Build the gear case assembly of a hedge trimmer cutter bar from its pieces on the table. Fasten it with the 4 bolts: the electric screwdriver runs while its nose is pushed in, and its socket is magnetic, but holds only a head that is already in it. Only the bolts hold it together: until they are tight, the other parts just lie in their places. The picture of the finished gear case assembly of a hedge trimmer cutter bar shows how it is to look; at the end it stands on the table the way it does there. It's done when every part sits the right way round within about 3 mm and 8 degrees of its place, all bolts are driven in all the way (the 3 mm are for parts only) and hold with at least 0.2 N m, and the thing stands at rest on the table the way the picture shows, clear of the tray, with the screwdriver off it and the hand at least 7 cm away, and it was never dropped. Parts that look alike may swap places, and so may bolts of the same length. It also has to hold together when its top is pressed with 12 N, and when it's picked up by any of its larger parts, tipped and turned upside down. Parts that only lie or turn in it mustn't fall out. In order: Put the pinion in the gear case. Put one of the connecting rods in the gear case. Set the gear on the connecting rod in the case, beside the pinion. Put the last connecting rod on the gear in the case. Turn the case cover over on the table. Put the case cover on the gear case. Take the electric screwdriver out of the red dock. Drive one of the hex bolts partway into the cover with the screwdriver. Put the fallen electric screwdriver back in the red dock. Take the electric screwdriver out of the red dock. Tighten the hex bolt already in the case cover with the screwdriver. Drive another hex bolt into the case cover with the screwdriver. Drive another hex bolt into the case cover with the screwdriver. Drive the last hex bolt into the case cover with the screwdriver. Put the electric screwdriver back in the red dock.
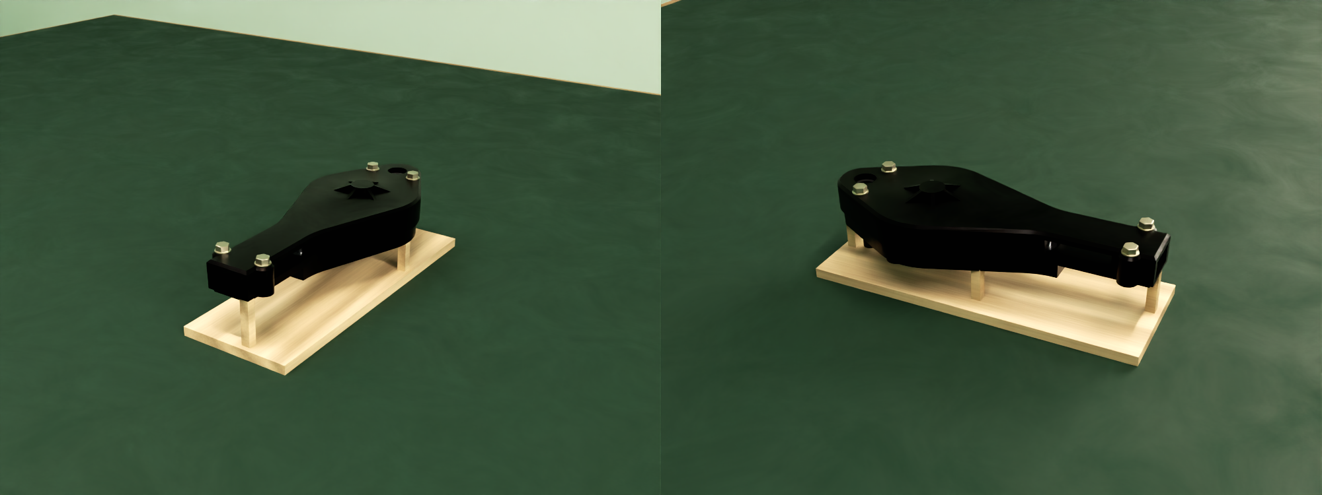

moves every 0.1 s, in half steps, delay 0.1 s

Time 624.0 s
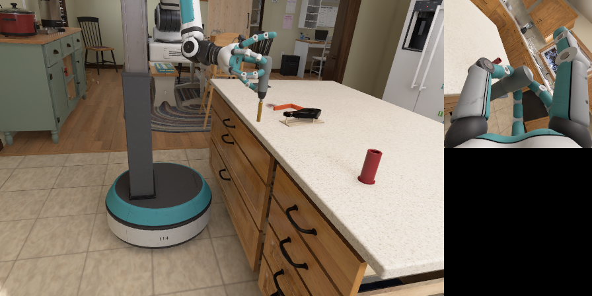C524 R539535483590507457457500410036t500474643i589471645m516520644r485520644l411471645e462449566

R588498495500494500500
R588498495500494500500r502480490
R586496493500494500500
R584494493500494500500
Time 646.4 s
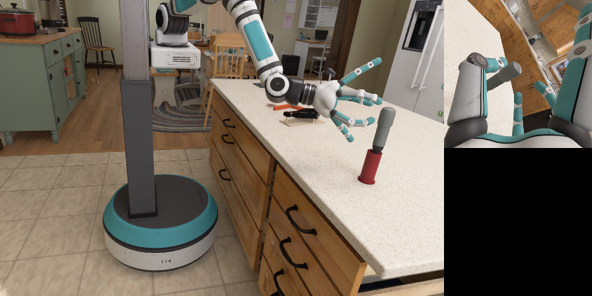C524 R601548442596507471471500404069t500457647i613464629m525534647r475534646l387464629e496476522

R496436504
R498452502
R496476502
hold
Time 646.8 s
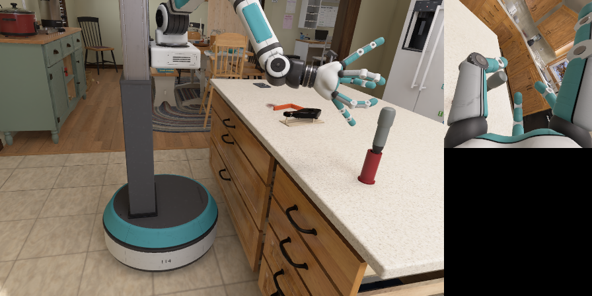C524 R601538443596507471471500404069t500457647i613464629m525534647r475535646l387464629e495469525

R498496500
hold
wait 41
Rt500498501i499500501m502502501r498502501l501500501
Rt500486503i492502506m508511503r492511503l507502506
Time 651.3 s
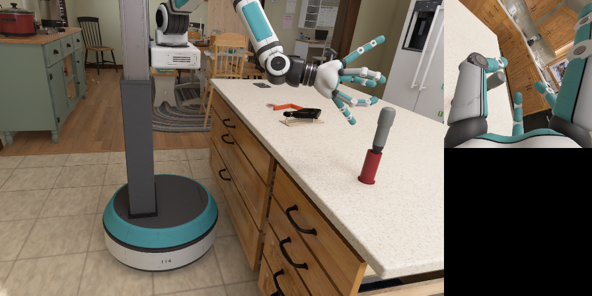C524 R601538443596507471471500404070t500457647i613464629m525535647r475535646l387464629e494469525

Rt500472504i483505513m518525504r482525504l517505513
Rt500459500i476508515m524533500r476533500l524508515
Ri479507513m521529497r479529497l521507512
Rt500480496
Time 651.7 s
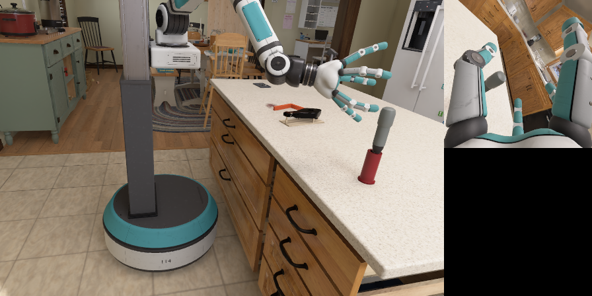C524 R601538443596507471471500404146t500418649i592470643m548565650r452565649l409470644e494469525

Rt500490497i494502503
hold
Rt500498499
Rt500501500
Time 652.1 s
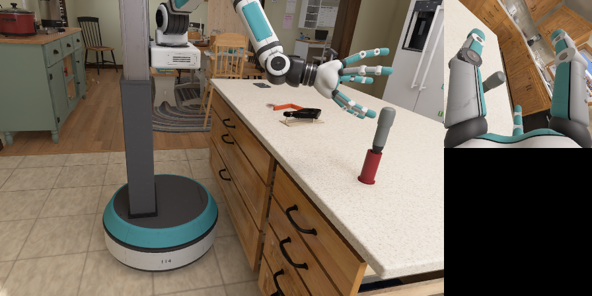C524 R601538443596507471471500404158t500408646i586472647m553573647r447573647l414472646e494469525

hold
Rt500501500i499500500m500500499r500499500l501500500
R496498508498498502500t500504500i496501500m498497499r502497500l505501500
R497498516494492506500t500508500i493502500m495494500r505494500l508502500
R496496528489486513500t500510500i491503500m494492500r506492500l510503500
